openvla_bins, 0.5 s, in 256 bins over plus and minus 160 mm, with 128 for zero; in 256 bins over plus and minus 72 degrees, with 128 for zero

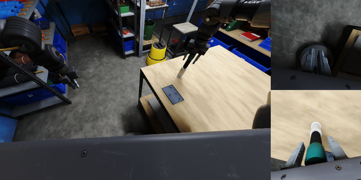R 374 -208 627, -1 54 84, 82 48 -30, 57. L -349 -21 525, 0 55 84, 90 -36 24, 9. Base. Camera 580, 0 -54 -84

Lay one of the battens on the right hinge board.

128 105 89 128 128 128 154 128 128 128 128 128 128 23 128 128 128
